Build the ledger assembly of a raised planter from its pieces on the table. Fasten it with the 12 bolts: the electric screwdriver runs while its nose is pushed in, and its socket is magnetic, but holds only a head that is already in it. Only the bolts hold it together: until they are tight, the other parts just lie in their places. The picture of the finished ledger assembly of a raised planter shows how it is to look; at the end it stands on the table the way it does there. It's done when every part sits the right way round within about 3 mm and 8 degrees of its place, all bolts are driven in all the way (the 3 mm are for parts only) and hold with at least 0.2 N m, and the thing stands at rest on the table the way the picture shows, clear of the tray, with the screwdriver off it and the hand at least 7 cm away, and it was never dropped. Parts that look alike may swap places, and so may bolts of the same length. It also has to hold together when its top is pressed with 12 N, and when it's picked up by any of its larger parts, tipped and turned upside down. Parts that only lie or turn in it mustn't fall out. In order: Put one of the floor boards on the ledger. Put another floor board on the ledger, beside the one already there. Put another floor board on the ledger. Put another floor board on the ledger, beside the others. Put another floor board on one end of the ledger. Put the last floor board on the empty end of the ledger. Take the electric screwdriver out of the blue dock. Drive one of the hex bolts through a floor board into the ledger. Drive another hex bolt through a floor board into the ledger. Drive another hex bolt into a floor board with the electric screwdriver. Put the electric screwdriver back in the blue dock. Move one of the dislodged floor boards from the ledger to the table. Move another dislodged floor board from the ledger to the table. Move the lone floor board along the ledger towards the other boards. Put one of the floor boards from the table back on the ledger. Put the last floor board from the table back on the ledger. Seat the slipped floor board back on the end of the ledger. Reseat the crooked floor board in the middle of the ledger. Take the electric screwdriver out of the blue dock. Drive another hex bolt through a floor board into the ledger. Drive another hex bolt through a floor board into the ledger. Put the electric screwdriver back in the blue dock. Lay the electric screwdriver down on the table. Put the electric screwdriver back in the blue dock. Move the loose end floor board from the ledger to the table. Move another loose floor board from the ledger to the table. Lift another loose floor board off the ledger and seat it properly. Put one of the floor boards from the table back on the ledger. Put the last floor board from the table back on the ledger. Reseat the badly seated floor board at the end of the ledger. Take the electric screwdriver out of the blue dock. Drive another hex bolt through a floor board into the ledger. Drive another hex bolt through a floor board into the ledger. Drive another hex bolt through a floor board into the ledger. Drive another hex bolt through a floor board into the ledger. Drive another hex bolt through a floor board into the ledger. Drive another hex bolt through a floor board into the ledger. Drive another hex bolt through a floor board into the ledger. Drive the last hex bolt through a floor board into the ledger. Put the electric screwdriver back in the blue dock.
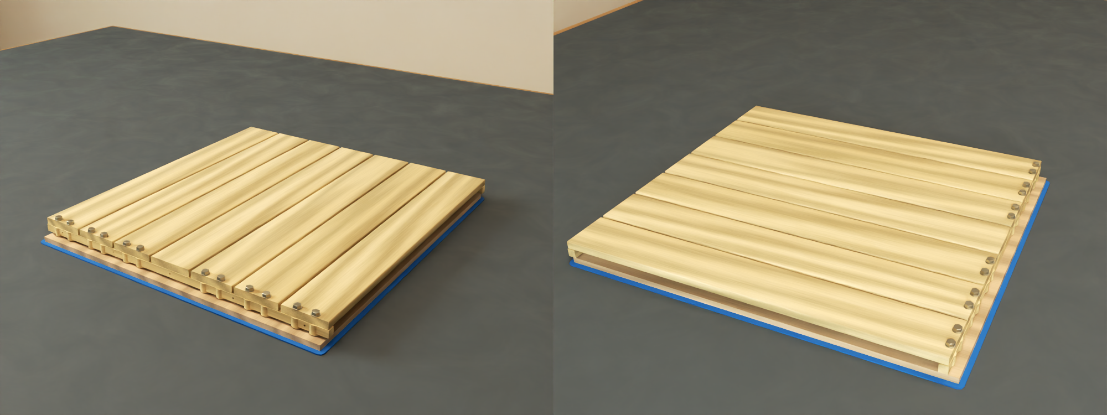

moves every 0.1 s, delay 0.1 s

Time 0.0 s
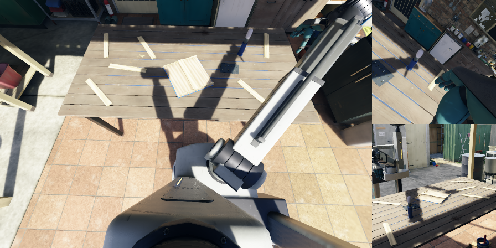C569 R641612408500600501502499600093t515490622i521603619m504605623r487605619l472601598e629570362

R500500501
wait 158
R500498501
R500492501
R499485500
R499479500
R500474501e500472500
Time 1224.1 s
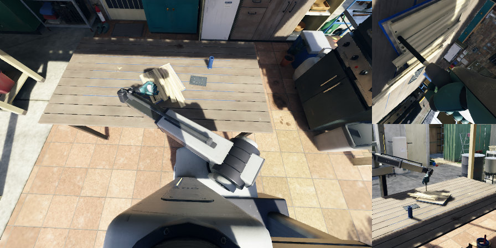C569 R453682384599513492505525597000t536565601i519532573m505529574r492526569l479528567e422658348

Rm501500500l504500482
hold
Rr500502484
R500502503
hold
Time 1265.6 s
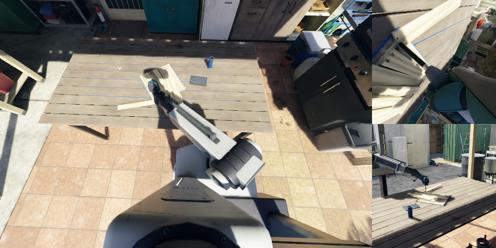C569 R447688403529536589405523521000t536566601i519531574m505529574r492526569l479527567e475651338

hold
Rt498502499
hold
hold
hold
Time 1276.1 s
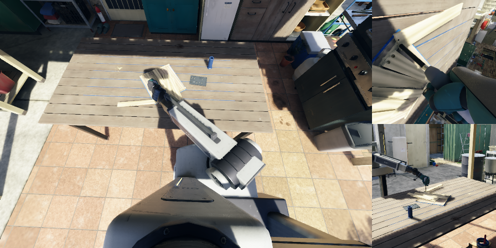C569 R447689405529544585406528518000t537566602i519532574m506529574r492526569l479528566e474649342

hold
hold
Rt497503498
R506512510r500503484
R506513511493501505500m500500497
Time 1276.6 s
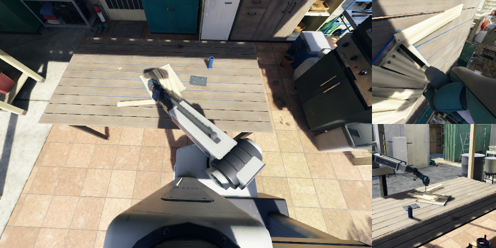C569 R447689405529544585406528518000t537566601i519532574m506529574r492526569l479528566e474649343

R507513511492501505500l503501486
R507513511
R507513511493500506500
hold
Rt497502499m500499497
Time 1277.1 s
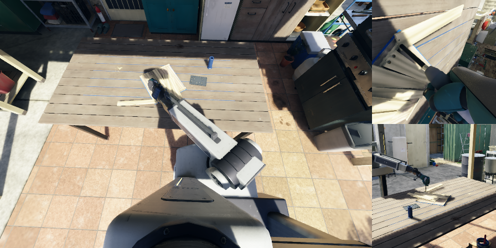C569 R447689406529546584406528518000t537566601i519532574m506529574r491526569l479527566e474648344

hold
hold
R506512510494500505500
R506512511493500504500l504502486
R506512511493500504500t498503499
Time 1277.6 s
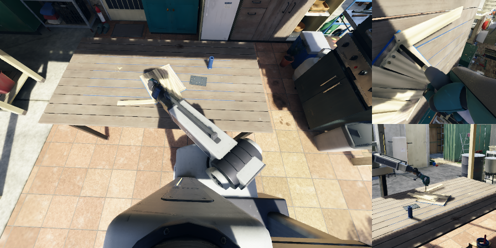C569 R447689406530546584406529517000t536565601i519532574m506529574r491526569l479528566e473648344

R505511511492501504500i500499490
hold
Rm500500498
Rt498504498
hold
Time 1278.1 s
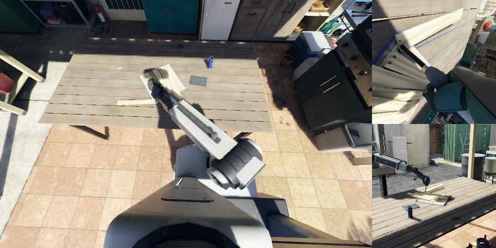C569 R447690406530547583406530517000t537565602i519531574m505528574r491526569l479528566e473648345

R506511512
Ri501500489l503501485
hold
hold
Rm500501498
Rr501503485
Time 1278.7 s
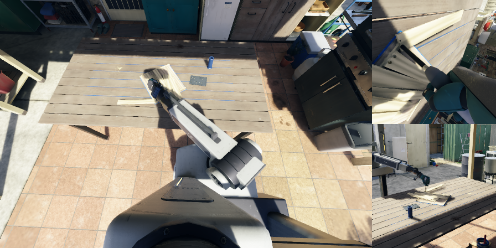C569 R447689406530546583406531516000t537565602i519531574m505529574r491526568l479528566e473648345

hold
hold
Rt498505498l503502486
hold
Rm500500498
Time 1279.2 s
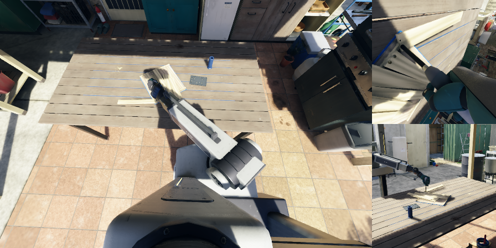C569 R447689406530546583407531517000t537565602i519531574m505529574r492526568l479528566e473647345

Rt497505497
hold
Rr500503485
hold
Rt497505497m500499498
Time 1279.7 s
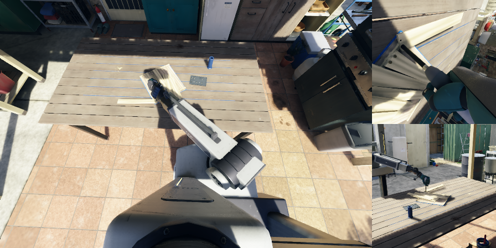C569 R447690406530547583406531516000t538565602i519531574m505529574r492526568l479528566e473647345

hold
hold
hold
hold
hold
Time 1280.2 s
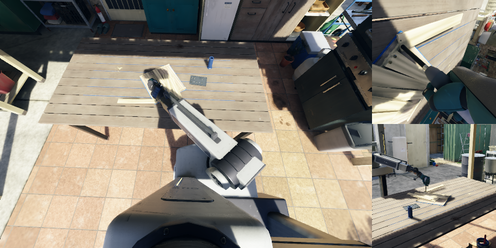C569 R447689406530547583406531516000t537565601i519531574m505529574r492526568l479528566e473647345

hold
Rr500503486
hold
hold
hold
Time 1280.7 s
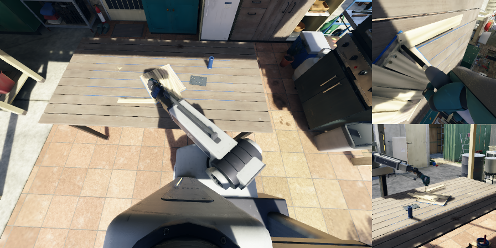C569 R447689406530547583406531516000t537565601i519531574m505529574r492526568l479528566e473647345

hold
hold
Ri500500489m501500498
hold
hold
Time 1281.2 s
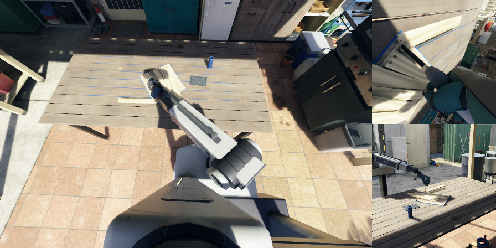C569 R447689406530546583407532517000t537565601i519531574m506529574r492526568l479528566e473647345

Rm500501498
hold
hold
hold
Rt496505498
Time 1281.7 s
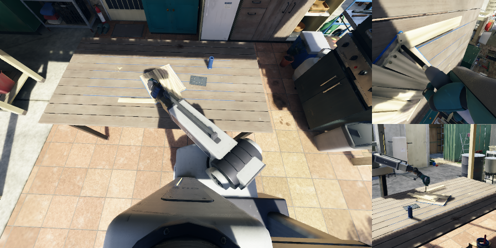C569 R447689406530546583407532517000t537565601i519531574m506529574r492526568l479528566e473647345

hold
Rm500500498l503502485
R506512511492501506500
R506513511491501506500i501500489
R505513511491502506500
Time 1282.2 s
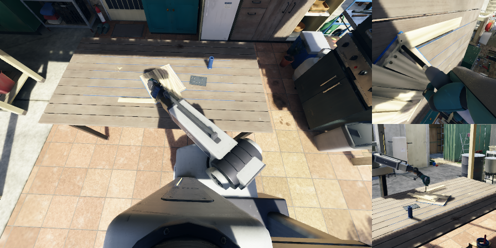C569 R447690406530548583407532516000t537565602i519532574m506529574r491526569l479528565e472647345

hold
Rm500499498
hold
Rr501503486
hold
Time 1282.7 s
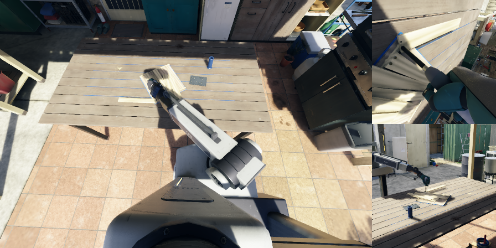C568 R447687406531548582407532516000t537565602i519531574m506529574r491526569l479528565e473644345

R507513512492502506500t497506496i501500487
R507513512491502506500
R507513512490502506500
R507513511l504502485
R508513511491501505500m500500497
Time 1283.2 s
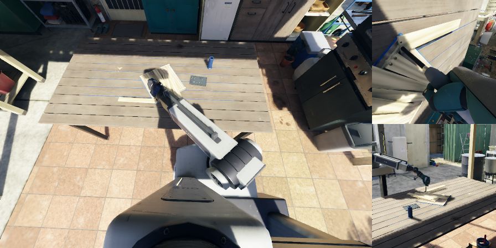C569 R446690406531550581407532516000t537565601i519531575m505528575r492526569l479528565e472646346

Ri501501486
hold
hold
hold
R508512512493501504500i501501485
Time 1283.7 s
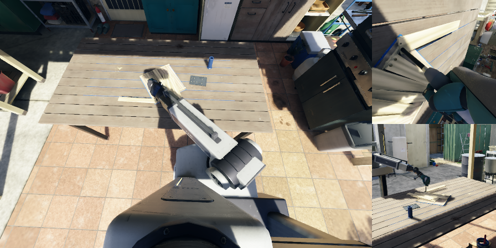C568 R448688406531551580407532516000t537565601i519531575m505529574r492526569l479528565e473644346

R507512511493501504500t497506497i501501485m500501497
R507511511493501503500
R507511511492501503500l503502486
Ri501501485
R506511511492502504500m500500496
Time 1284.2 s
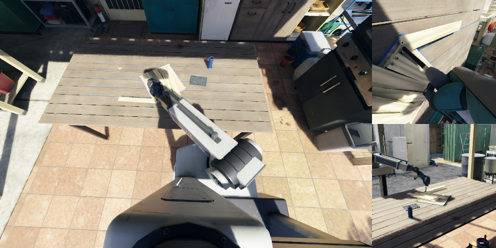C568 R448687406532550581407534515000t537566601i519531575m505529574r492526569l479528565e472643346

Rr500503485
Ri501501485
hold
R507512512491502505500
R508512513490502505500
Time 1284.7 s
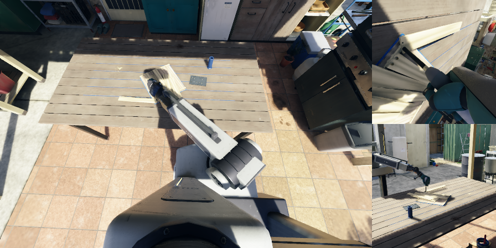C568 R448687406532550581407535515000t537566601i519531575m505529574r492526569l479528565e472643346

R509513513
R510513513490502506500i501501484m501499497
R510513513t498504498
hold
R509512513492501504500
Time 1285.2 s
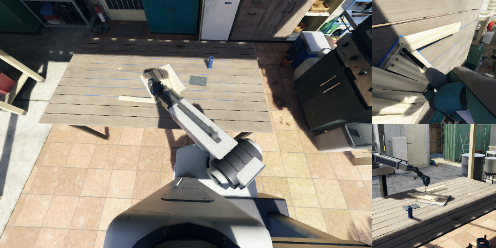C568 R448688406532553579407533516000t538565601i519531576m506529574r492526569l479528565e473643347

Rm500500496
hold
hold
hold
hold
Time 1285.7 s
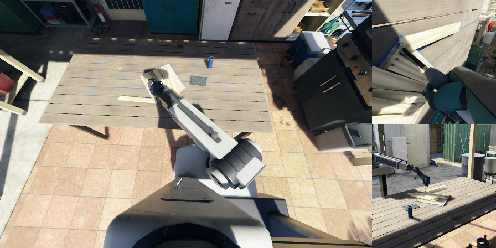C568 R447690406532553579407534515000t538565601i519531576m506529574r492526569l479528565e472645348

Ri501501483
hold
Rt496504498
hold
hold
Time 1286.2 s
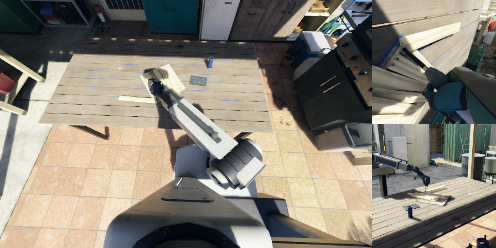C569 R447690406532553579407534515000t538565602i519531575m506529574r492526568l479528565e472645348

Rl503502487
hold
hold
hold
Ri501501483
